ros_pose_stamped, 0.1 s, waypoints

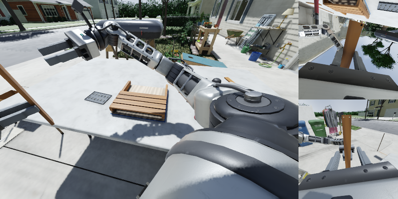R 503 -95 345, 7 99 -16, 98 -4 20, 52. L 505 10 221, 0 -100 0, 100 0 -1, 32. Base. Head -48 40. Camera 97 -63 433, 51 -57 -64, -74 -67 0
right_pose: {position: {x: 0.5031, y: -0.0947, z: 0.3447}, orientation: {x: -0.500, y: -0.572, z: -0.520, w: 0.390}}
right_gripper: {position: 0.0522}
left_pose: {position: {x: 0.5052, y: 0.0103, z: 0.2209}, orientation: {x: 0.500, y: 0.502, z: -0.502, w: 0.496}}
left_gripper: {position: 0.0322}
base: {forward: 0.0000, left: 0.0000, turn_left: 0.000}
head: {pan: -0.838, tilt: 0.699}

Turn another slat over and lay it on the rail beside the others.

right_pose: {position: {x: 0.5045, y: -0.0665, z: 0.3497}, orientation: {x: -0.500, y: -0.505, z: -0.501, w: 0.494}}
left_pose: {position: {x: 0.5055, y: 0.0093, z: 0.2207}, orientation: {x: 0.499, y: 0.501, z: -0.503, w: 0.496}}
left_gripper: {position: 0.0000}
base: {forward: 0.0001, left: 0.0000, turn_left: 0.000}
head: {pan: -0.822, tilt: 0.699}
